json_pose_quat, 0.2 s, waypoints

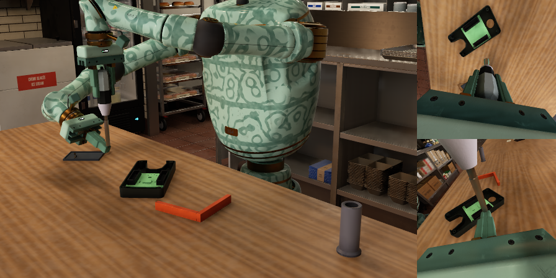R 574 -53 857, -23 87 -44, 97 26 0, 0. L 571 -39 1012, 0 0 -100, 100 0 0, 33. Base. Camera 1209 1150 1266, -61 -74 -28, -76 64 -2
{"right": {"position": [0.574, -0.053, 0.857], "rotation": [0.419, -0.518, -0.672, -0.323], "gripper": 0.000}, "left": {"position": [0.571, -0.039, 1.012], "rotation": [0.002, -0.707, -0.707, -0.001], "gripper": 0.033}, "base": [0.000, 0.000, 0.000]}

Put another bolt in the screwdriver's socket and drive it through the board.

{"right": {"position": [0.575, -0.052, 0.857], "rotation": [0.420, -0.517, -0.672, -0.323], "gripper": 0.014}, "left": {"position": [0.571, -0.039, 1.013], "rotation": [0.001, -0.705, -0.709, 0.000], "gripper": 0.023}}
